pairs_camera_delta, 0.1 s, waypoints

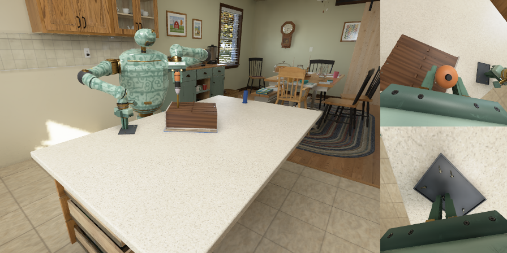R -400 3 1312, 0 94 35, 88 17 -45, 9. L -78 -279 1309, 6 98 -20, -99 4 -11, 35. Base. Camera 1240, 0 -94 -35

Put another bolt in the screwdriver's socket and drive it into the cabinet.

R: position x=+0 y=+1 z=+0 rotation rx=+0.1 ry=+0.0 rz=+0.0 grip=+1 | L: position x=+0 y=+5 z=+1 rotation rx=+0.4 ry=+0.0 rz=+0.1 grip=-35 | base forward=+0 left=+0 turn_left=+0.0
